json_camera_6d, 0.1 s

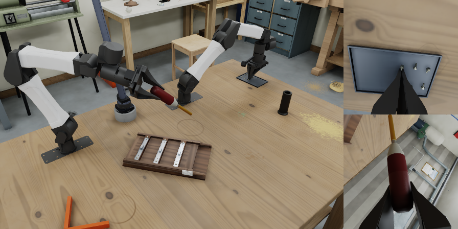R -42 -72 977, 94 34 -2, 34 -92 20, 35. L 436 -206 1614, 2 82 58, -57 -47 68, 2. Camera 782, -2 -82 -58
{"right": {"position": [-0.042, -0.072, 0.977], "rotation": [-0.046, 0.198, 0.979, 0.341, -0.918, 0.202], "gripper": 0.035}, "left": {"position": [0.436, -0.206, 1.614], "rotation": [-0.822, 0.339, -0.457, -0.569, -0.466, 0.678], "gripper": 0.002}}

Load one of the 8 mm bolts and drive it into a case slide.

{"right": {"position": [-0.042, -0.072, 0.977], "rotation": [-0.047, 0.198, 0.979, 0.340, -0.919, 0.202], "gripper": 0.030}, "left": {"position": [0.436, -0.206, 1.614], "rotation": [-0.822, 0.339, -0.457, -0.569, -0.465, 0.678], "gripper": 0.000}}
